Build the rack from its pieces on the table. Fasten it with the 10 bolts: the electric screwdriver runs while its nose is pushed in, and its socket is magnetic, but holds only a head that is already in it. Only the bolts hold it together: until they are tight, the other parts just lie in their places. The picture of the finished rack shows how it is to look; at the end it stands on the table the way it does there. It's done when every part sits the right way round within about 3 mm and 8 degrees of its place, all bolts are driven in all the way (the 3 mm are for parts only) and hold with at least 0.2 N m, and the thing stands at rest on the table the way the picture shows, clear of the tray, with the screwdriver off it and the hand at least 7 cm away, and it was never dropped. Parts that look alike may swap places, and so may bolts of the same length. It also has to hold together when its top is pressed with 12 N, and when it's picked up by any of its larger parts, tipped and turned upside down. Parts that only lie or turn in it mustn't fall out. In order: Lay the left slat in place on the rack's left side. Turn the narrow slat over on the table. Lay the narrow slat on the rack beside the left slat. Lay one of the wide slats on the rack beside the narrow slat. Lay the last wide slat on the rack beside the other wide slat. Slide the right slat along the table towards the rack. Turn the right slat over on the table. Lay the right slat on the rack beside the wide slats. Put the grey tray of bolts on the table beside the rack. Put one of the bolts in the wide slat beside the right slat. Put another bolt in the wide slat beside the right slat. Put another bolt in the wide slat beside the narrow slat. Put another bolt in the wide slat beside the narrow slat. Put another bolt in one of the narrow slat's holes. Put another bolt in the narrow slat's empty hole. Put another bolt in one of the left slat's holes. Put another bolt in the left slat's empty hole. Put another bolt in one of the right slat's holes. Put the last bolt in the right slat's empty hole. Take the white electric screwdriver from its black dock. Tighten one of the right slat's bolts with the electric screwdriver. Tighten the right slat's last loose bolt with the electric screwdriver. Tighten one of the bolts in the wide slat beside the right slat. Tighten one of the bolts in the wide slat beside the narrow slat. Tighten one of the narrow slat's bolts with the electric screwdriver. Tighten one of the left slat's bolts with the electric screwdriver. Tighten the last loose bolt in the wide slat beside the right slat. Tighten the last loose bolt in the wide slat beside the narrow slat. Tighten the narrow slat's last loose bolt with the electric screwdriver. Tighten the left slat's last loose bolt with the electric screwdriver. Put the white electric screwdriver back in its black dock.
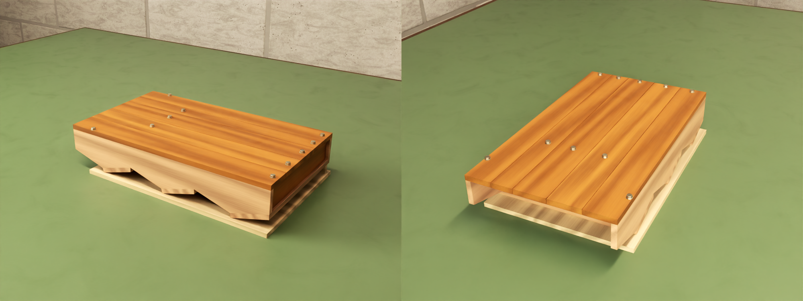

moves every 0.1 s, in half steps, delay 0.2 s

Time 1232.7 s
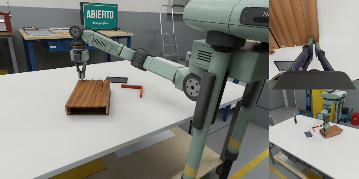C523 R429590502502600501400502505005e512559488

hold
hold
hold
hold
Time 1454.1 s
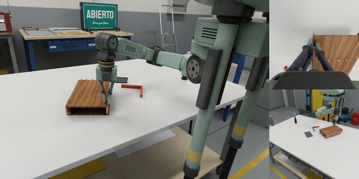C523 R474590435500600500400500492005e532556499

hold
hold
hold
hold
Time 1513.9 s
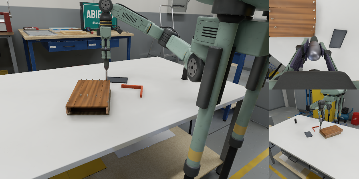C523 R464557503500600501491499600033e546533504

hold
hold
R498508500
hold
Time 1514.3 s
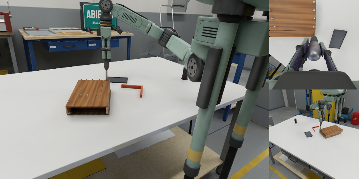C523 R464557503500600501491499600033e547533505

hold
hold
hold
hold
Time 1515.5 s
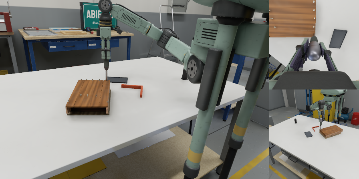C523 R464557503501600501491499600033e545534504

hold
hold
hold
hold
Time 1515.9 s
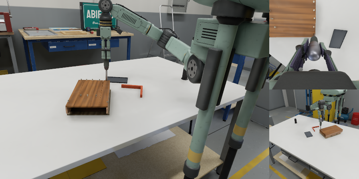C523 R464557503501600501491499600033e546535504

hold
hold
hold
hold
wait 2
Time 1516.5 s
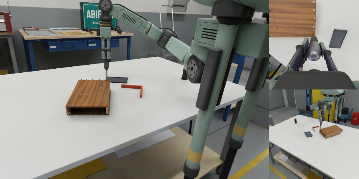C523 R464557503501600501491499600033e546535504

hold
hold
hold
hold
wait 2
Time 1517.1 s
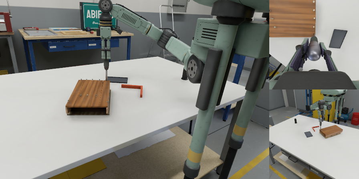C523 R464557503501600501491499600033e546535504

hold
R500506496502500498500
R501502488508500501500e508486501
R502502476518500502500e516468499
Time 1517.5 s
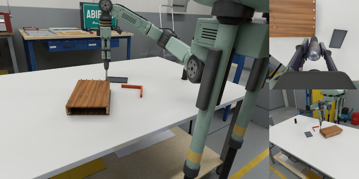C523 R464557503501600502491498600033e546534504

R503502462526500502500e520452498
R504508454534500503500e517444493
R504510452534500503500e511438489
R504514454534502503500e504434482
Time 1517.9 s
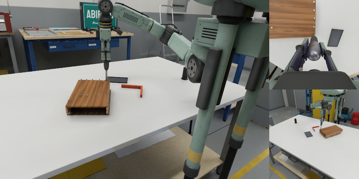C523 R465557495499598520491480598033e549525504

R502516458532502501500e494442479
R503512466524500500500
R502500482512500499500
R500486496500500500500
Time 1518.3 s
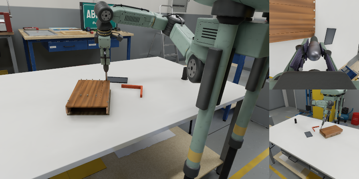C523 R466560487497590543492457590033e548514500

R495474506494500499500
R484470517486500499500
R473470530476500498500
R464472541468500497500e482510500
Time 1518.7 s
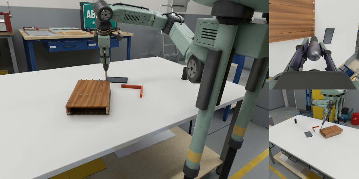C523 R464555488498593536492464593033e548514500

R460476545466500497500
R460482545468500497500e468508495
R462492541468500499500e469500489
R471502532474500500500e477498490
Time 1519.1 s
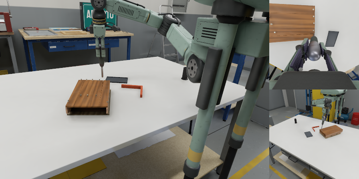C523 R457551496501599515491485599033e542516499

R484510519484500501500
R493512509
hold
hold
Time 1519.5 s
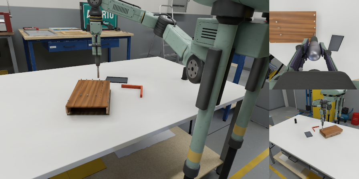C523 R452553501501600501491499600033e538517498

hold
hold
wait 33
R500498500498500500500
R504500500
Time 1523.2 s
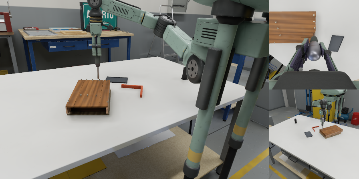C523 R452553501501600501491499600033e539518498

R508504501
R508506503
R504506502
R502504500
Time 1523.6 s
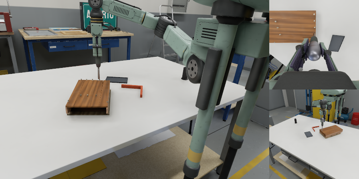C523 R454554502501600501491500600033e540518499

R502506498498500500500
R502508500
R500510500
R500508498
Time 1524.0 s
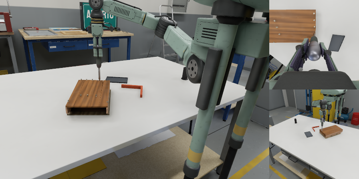C523 R454555502501600501491499600033e540519499

hold
hold
hold
R500504500
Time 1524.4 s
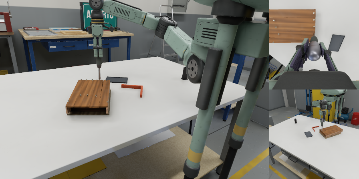C523 R454555502501600501491499600033e540519499

R502502500
hold
R500504500
hold
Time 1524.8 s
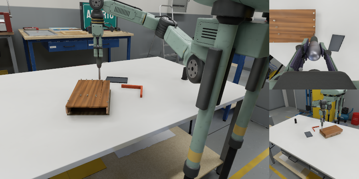C523 R454555502501600501491499600033e541519499

hold
Re465602511
hold
hold
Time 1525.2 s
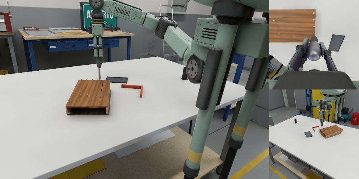C523 R454554502501600501491500600033e538526500

hold
hold
hold
hold
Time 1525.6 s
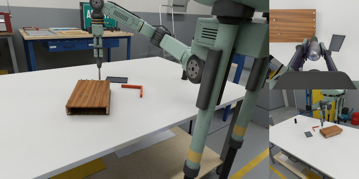C523 R454555502501600500491500600033e536531501

hold
hold
hold
hold
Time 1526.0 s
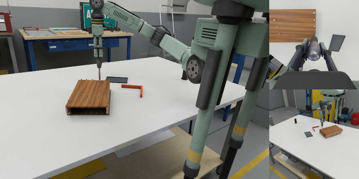C523 R454555502501600500491500600033e536531501

hold
hold
hold
hold
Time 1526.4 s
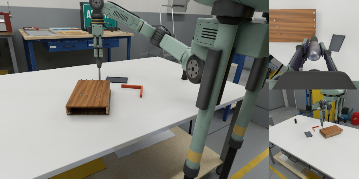C523 R454555502501600500491500600033e536531501

hold
hold
hold
hold
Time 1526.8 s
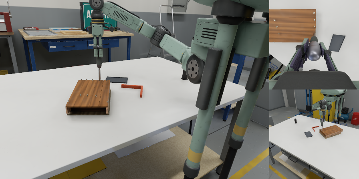C523 R454555502501600500491500600033e536531501

hold
hold
hold
hold
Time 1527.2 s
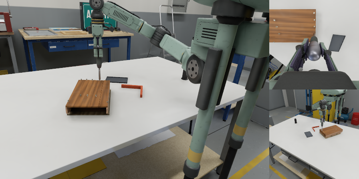C523 R454555502501600500491500600033e536531501

hold
hold
hold
hold
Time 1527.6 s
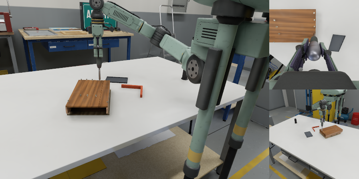C523 R454555502501600500491500600033e536531501

hold
hold
R500504500
R500508500
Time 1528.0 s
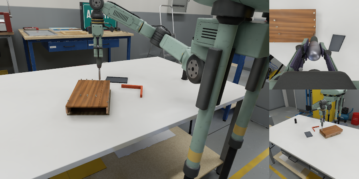C523 R454555502501600500491500600033e536531501

R500508500
hold
R500506500
hold
